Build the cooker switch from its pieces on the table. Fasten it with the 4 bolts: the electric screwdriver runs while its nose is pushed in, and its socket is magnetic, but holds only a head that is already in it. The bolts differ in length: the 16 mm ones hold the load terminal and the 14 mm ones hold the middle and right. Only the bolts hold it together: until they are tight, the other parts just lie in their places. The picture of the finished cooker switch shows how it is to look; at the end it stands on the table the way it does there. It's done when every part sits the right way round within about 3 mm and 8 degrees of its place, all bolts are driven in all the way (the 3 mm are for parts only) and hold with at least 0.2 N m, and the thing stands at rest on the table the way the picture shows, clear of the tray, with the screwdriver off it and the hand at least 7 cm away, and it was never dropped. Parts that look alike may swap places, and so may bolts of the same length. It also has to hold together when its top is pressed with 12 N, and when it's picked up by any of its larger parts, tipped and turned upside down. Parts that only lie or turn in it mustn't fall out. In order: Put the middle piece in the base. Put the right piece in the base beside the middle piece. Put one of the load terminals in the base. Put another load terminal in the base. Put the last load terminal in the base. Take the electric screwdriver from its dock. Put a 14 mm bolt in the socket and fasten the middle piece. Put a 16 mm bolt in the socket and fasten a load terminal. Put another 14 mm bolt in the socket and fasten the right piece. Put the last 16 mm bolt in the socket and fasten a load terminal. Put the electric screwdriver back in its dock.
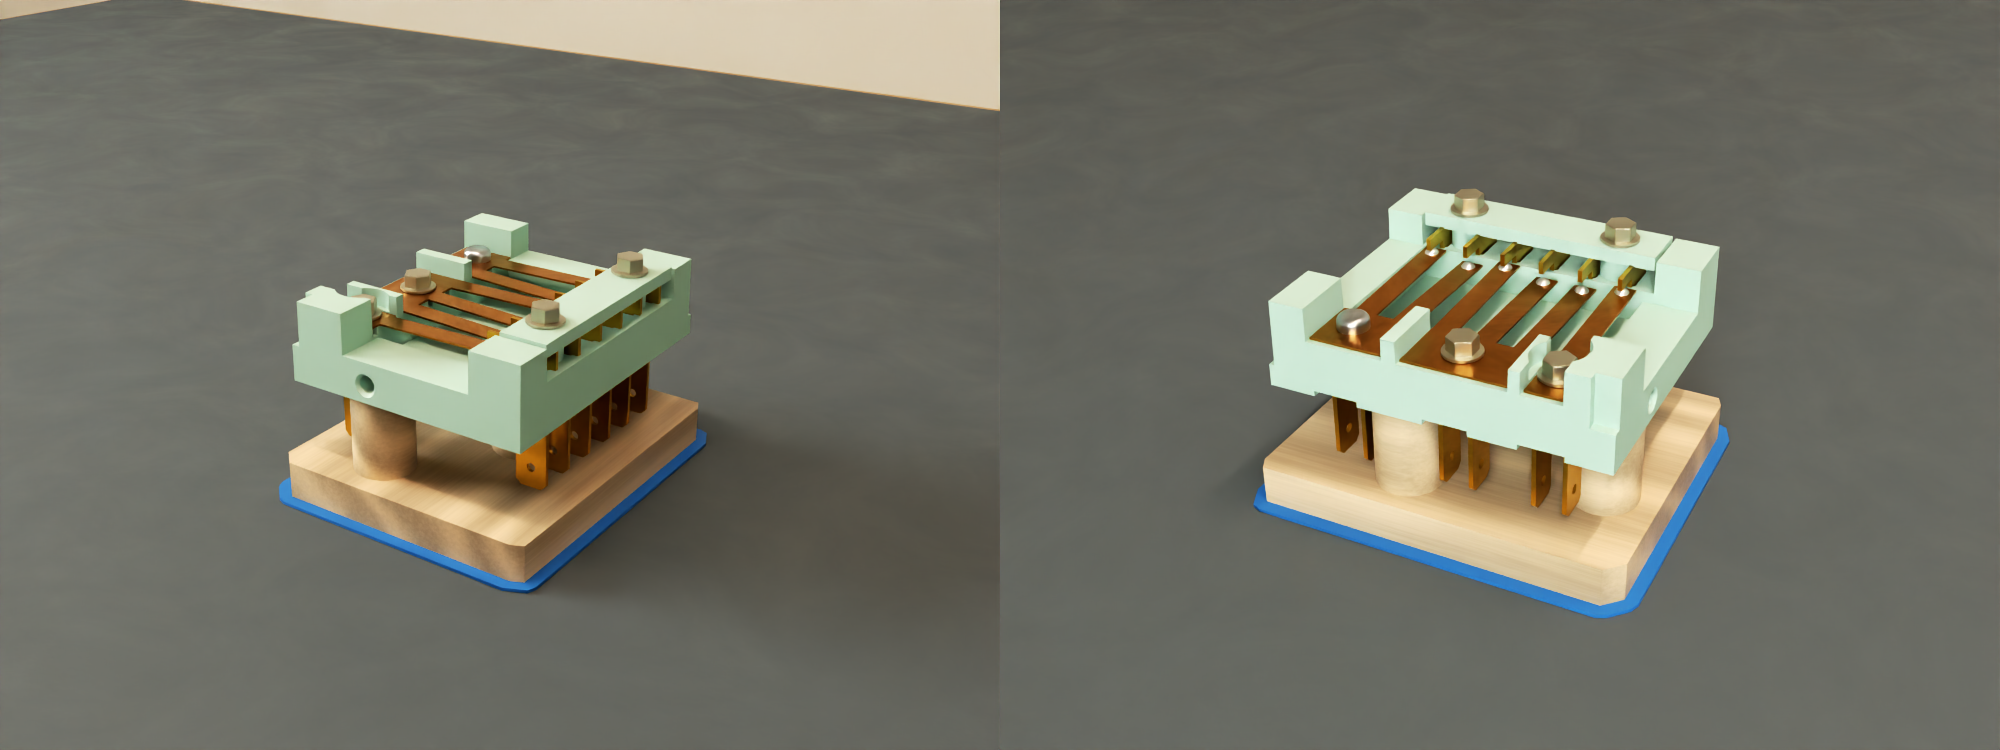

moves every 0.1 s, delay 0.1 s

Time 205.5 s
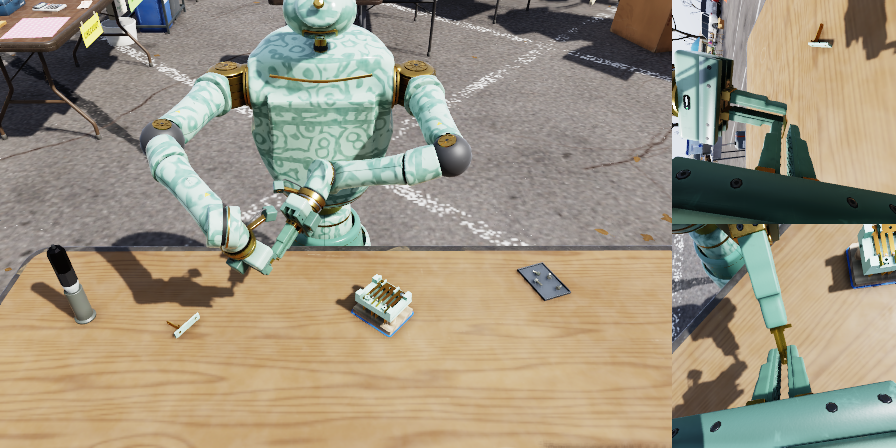C539 R461697453524588540583503445009e407638490 L466694460449547428523588541008e562647490

L499501499
L499501499499500500500
hold
hold
L500499500
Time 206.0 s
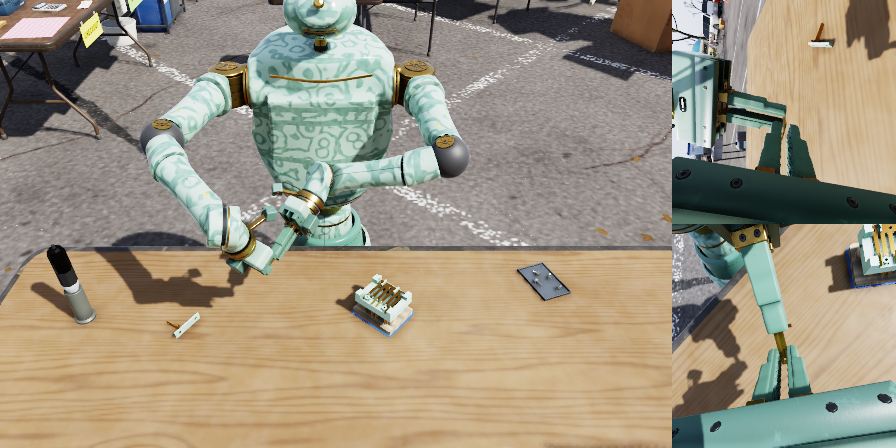C539 R461697453524588540583503445009e407638490 L465694459449546427523589541008e561647490

hold
hold
hold
hold
hold
hold
hold
hold
hold
hold
hold
hold
hold
hold
hold
hold
L500499500
L499500500500500500492
L499500500
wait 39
R500499501500500500515
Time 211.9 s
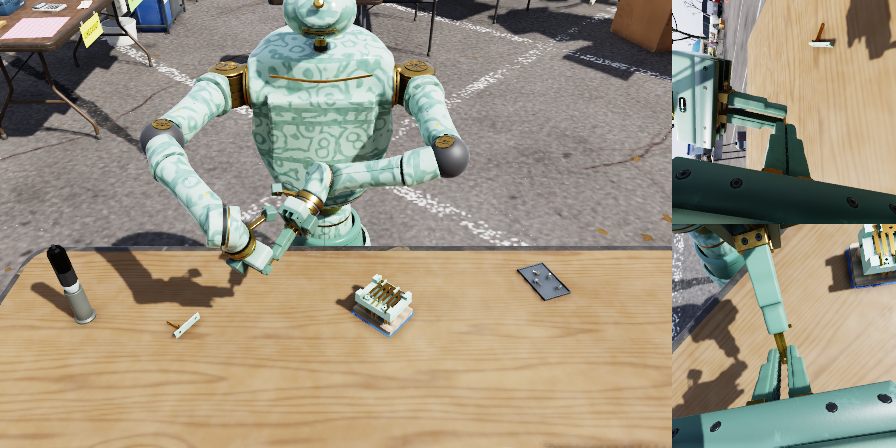C539 R461698453523589540583503445009e407638490 L465694459449546427523589541000e561647490

R500499501500500500513
hold
hold
R500497499
R499492498
